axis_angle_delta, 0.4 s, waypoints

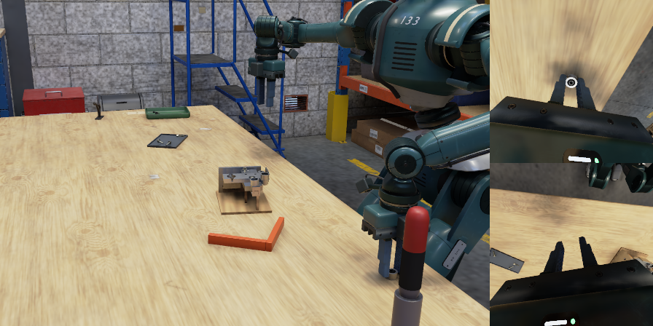R 339 -285 943, 0 0 -100, -32 95 0, 30. L 362 421 779, 0 0 -100, -100 0 0, 21. Base. Camera 911 1180 1267, -31 -90 -31, -95 33 1

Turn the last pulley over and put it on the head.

right position: 0.2 0.6 0.0; rotation: 0.46 0.64 -0.61 3.9; gripper: 4.3
left position: 0.0 0.0 1.0; gripper: 0.0
base: 0.0 0.0 0.0
